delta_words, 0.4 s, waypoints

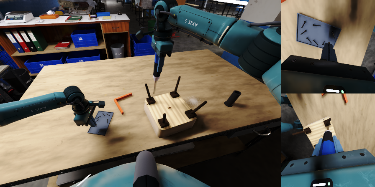R 79 269 463, -1 100 1, -21 -1 98, 31. L -242 521 328, 8 100 2, -5 2 -100, 2. Base. Head 2 43. Camera 573, 0 68 73, 100 0 0

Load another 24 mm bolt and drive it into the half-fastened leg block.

R left 9 down 2 near 55 tipnear 2 cw 2 tipleft 8 close 31 L right 72 up 30 near 5 tipaway 4 ccw 7 tipright 26 open 3 B500500500 E501500
